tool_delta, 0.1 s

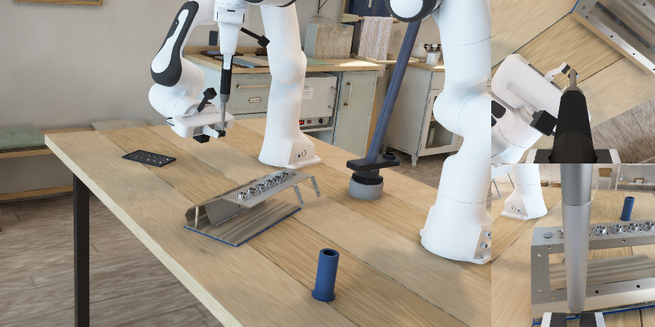R -39 422 1543, 73 21 -65, -67 1 -74, 9. L -31 224 1535, 0 100 -1, 1 -1 -100, 28. Camera 595, 3 31 95, 100 -8 0

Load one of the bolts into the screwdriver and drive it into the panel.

R500500499500500500501 L500500498500500500472
